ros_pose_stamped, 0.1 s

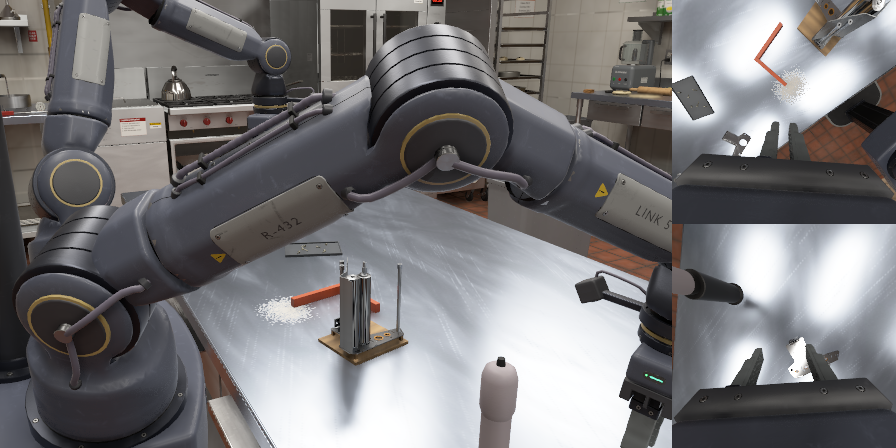R 542 -422 128, -10 8 -99, 92 39 -6, 60. L 431 330 280, 1 0 -100, -71 -71 0, 13. Base. Camera 36 -744 529, 42 86 -30, 90 -45 0
right_pose: {position: {x: 0.5420, y: -0.4219, z: 0.1279}, orientation: {x: -0.551, y: -0.832, z: -0.004, w: 0.062}}
right_gripper: {position: 0.0598}
left_pose: {position: {x: 0.4310, y: 0.3302, z: 0.2795}, orientation: {x: -0.924, y: 0.383, z: -0.003, w: 0.000}}
left_gripper: {position: 0.0132}
base: {forward: 0.0000, left: 0.0000, turn_left: 0.000}

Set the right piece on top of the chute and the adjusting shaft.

right_pose: {position: {x: 0.5621, y: -0.4368, z: 0.1014}, orientation: {x: -0.479, y: -0.875, z: -0.013, w: 0.067}}
left_pose: {position: {x: 0.4311, y: 0.3302, z: 0.2794}, orientation: {x: -0.924, y: 0.383, z: -0.003, w: 0.000}}
